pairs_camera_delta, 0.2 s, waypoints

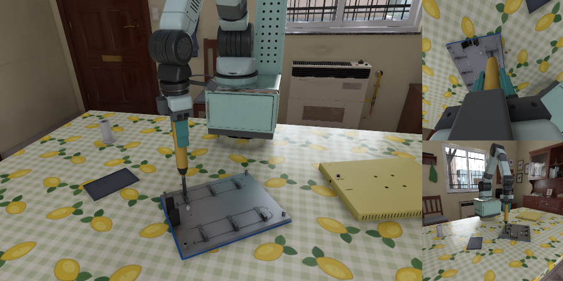R -78 -5 703, 4 88 47, -37 -42 83, 32. Camera 1282, -4 -88 -46

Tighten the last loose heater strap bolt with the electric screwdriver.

position x=-1 y=+4 z=+3 rotation rx=-0.1 ry=+0.6 rz=+0.2 grip=-32
